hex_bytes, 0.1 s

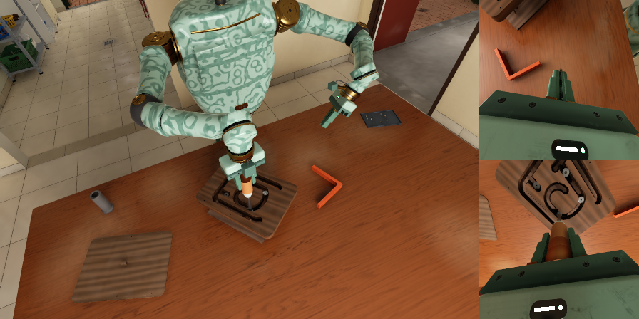R -51 607 441, 0 100 0, 88 0 47, 34. L 247 688 748, -56 80 -20, -5 20 98, 2. Base. Camera 840, -9 75 65, 99 11 0

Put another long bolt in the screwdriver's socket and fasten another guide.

800800800800800800C728E87B48BD82D8AB751F5A800800800
